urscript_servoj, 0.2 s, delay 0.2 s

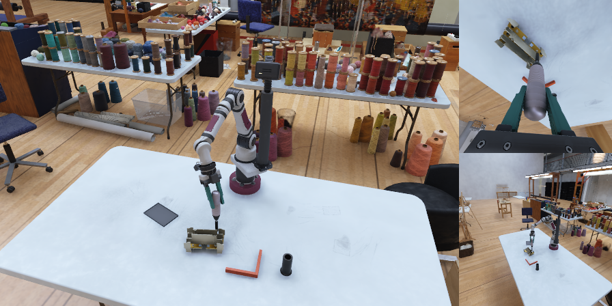R joints -31 18 103 11 62 -98, 311 291 227, -5 39 -92, -99 -12 0, 36. Camera 774 1251 1174, -40 -73 -55, -88 48 0
servoj([-0.5423, 0.3106, 1.7927, 0.1858, 1.0776, -1.7063])
rq_move(140)

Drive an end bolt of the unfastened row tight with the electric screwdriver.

servoj([-0.5440, 0.3409, 1.8290, 0.2315, 1.0052, -1.7205])
rq_move(255)
